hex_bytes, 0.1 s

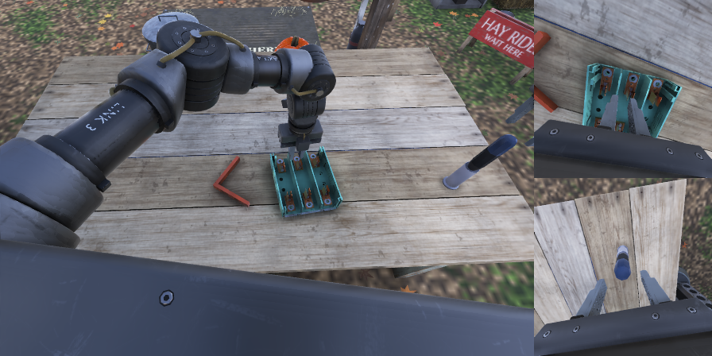R 596 432 378, 0 100 0, 13 0 -99, 60. L 88 600 428, 0 100 0, 99 0 17, 19. Base. Head 7 60. Camera 693, 0 87 50, 100 0 0

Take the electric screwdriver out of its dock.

80080080080080080074D7F46FA7E57FE804830DCC800800800800800
